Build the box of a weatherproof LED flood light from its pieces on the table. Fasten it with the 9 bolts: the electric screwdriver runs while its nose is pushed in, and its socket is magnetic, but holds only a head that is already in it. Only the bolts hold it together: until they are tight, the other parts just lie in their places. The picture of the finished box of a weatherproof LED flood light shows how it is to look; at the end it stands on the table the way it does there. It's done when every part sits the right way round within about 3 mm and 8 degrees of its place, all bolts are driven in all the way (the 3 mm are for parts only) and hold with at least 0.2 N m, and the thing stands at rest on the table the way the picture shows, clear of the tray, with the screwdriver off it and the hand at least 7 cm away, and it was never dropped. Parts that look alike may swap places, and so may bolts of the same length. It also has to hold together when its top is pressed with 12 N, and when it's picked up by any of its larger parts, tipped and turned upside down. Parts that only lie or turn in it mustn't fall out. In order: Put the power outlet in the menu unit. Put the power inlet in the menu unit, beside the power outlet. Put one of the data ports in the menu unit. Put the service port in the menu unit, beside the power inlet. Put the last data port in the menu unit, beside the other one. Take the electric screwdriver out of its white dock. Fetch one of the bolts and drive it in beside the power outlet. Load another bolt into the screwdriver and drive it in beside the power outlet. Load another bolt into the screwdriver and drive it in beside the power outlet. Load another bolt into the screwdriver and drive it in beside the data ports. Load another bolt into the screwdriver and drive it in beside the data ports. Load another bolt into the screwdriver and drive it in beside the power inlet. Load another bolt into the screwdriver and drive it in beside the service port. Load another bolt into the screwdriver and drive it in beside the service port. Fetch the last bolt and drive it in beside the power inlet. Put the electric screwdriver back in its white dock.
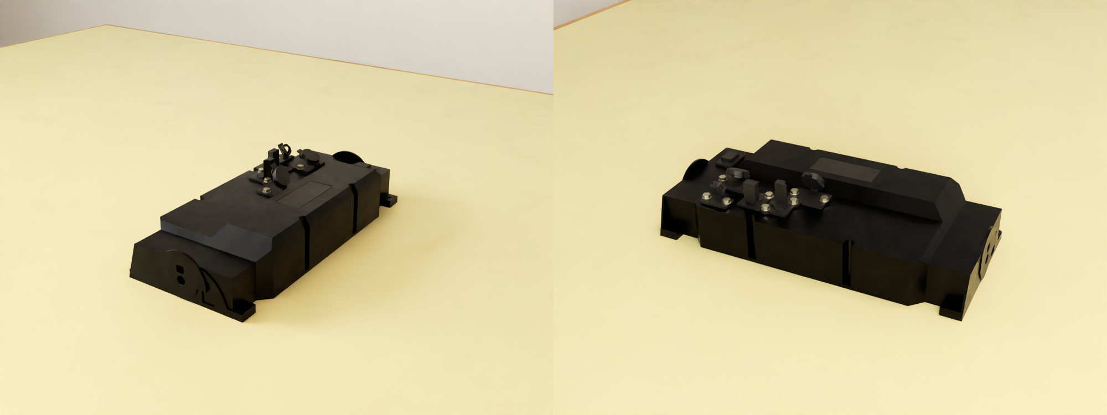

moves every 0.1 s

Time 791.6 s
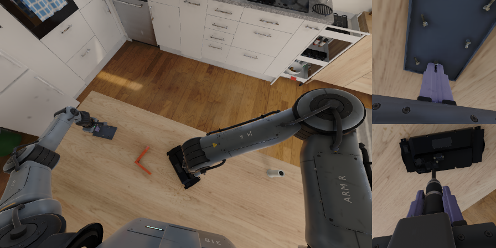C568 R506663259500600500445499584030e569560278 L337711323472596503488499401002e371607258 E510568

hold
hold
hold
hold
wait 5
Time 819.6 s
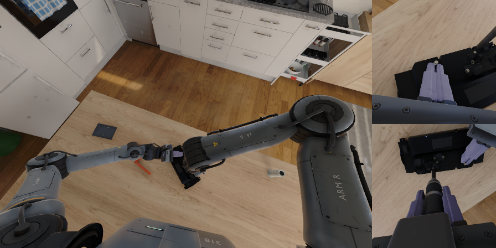C568 R506665260499600500446500584030e571567278 L490701279576565503505500400002e375619255 E510568

R500488499e499486500
R500492500
hold
hold
R500499500
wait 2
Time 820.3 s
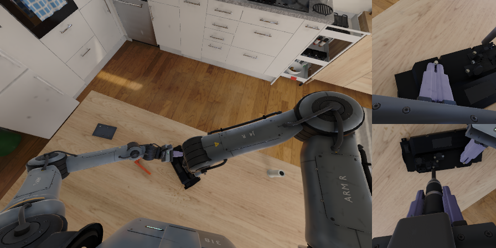C568 R506663260500600500446500584030e570563278 L490701279576565504505500400002e375619255 E510568

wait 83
R500497499500501500500 L499501499
R499494498500503500500 L499500499
R497487497500506500500e495486500 L499494499
R495481495500509500500e490474500 L499487499
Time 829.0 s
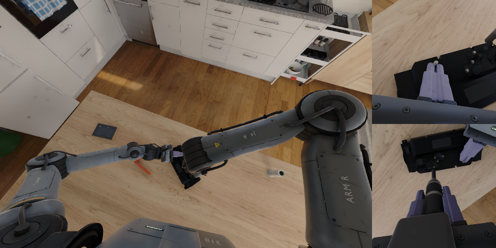C568 R506661259500600500448500586030e570561278 L489701278576565504505500400002e375618255 E510568

R494478495500510500500 L502481497500500499500
R495479495500509500500e495482498 L504479490500499498500
R497482495500508500500 L506480478500498496500
R497487497500506500500 L509483469501497494500
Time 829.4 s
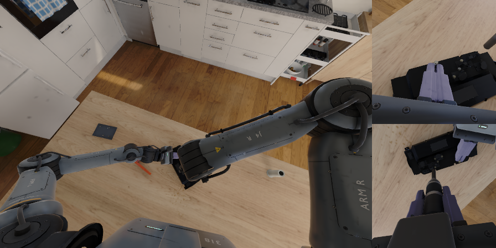C568 R504651257500600501460499592030e567552277 L491692275577564505507499400002e372615252 E510568

R498493498 L512491465501496494500
L513501465500496494500
L515506471500497494500
L515509478501497496500
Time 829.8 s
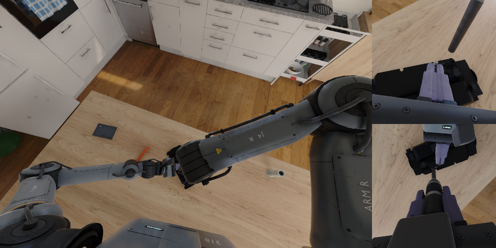C568 R503649256500600501464499593030e567551277 L496690260582557509512499401002e372619244 E510568

L513508488501498497500
L509505495
R500499501 L504502499
hold
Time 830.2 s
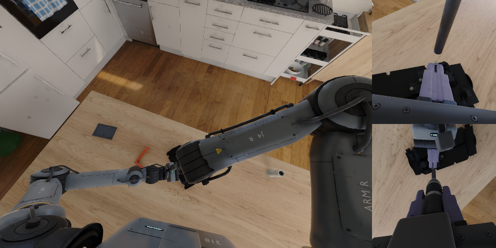C568 R504649256500600501464499593030e567551277 L501693255584553512514500401002e375624242 E510568

L500500500
hold
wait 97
L500497501
L500489502
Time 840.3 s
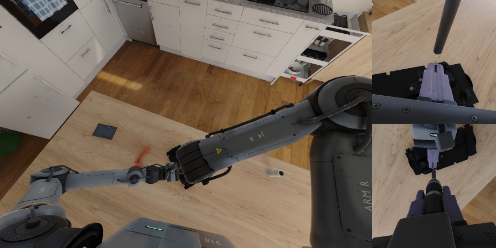C568 R504649256500600501464499593030e567551277 L501692255584554511514500401002e375623242 E510568

L499480503501499500500
L499481502
L499489501
hold
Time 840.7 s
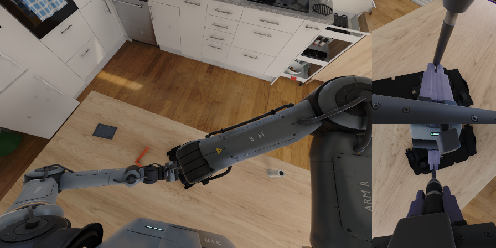C568 R503649256500600501464499593030e567551277 L501686256583554513515500401002e373621242 E510568

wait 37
L500500500500500500514
L500500500500500500506
hold
hold
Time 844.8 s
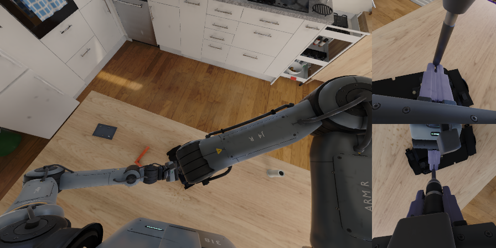C568 R504649256500600501464499593030e567550277 L501685256583554513515500401006e373621242 E510568

hold
hold
L499500500
L497500499
L492499499
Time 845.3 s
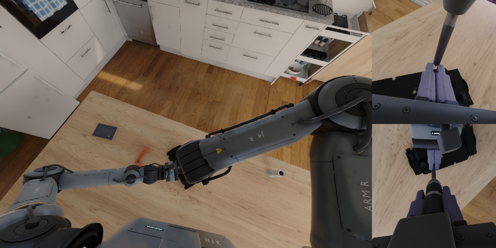C568 R504649256500600501464499593030e567551277 L500685256584554513515500401006e372620242 E510568

L483499500498499500500
R500500500 L474499503495497501500
R500502500 L465500507490494502500
R500505500 L460502511485491503500
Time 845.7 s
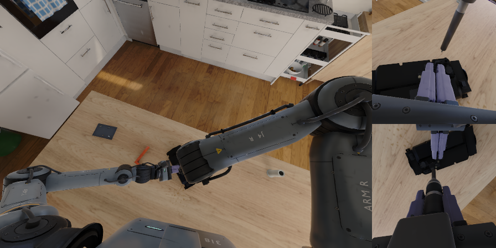C568 R504649256500600501464499593030e567551277 L490685257582556512520493402006e365613241 E510568

R499510500 L458505514481488504500
R500515500 L457506517478485504500
R500518500 L456507518477484505500
R500519500 L456507520478484505500
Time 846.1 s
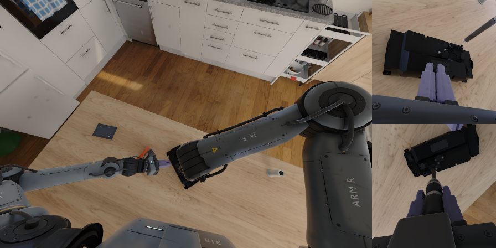C568 R504656256500600501464499593030e566556278 L471687264576565510541465416006e358600240 E510568

R500517500 L456507520478483505500
R500513500 L456507519479482506500
R500509499 L456506519479481506500
R500505499 L455506520480481506500
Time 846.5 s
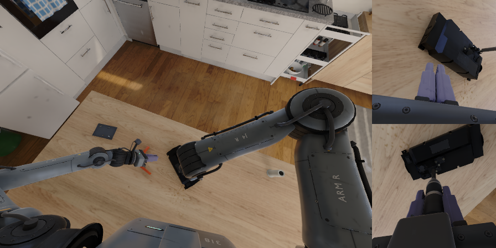C568 R504662256500600501464499593030e565561279 L451690272568573507564446445006e354590240 E510568

R500502500 L455506521481480506500
L456506520481480507500
L456507520481480507500
L455507520482479507500
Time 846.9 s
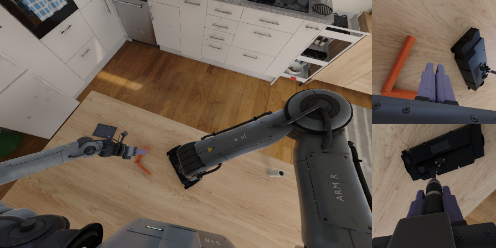C568 R504663256500600501464499593030e565561279 L431692282558581504581443484006e352584240 E510568

L455507519483478507500
L455508519484478508500
L455508519485478508500
L455507519485477508500
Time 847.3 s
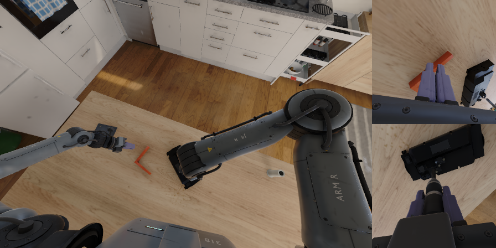C568 R504663256500600501464499593030e565561279 L411696290548588501585454526006e352583241 E510568

L456506520486476508500
L456505520487476509500
L456505519488476509500
L455505520489476509500
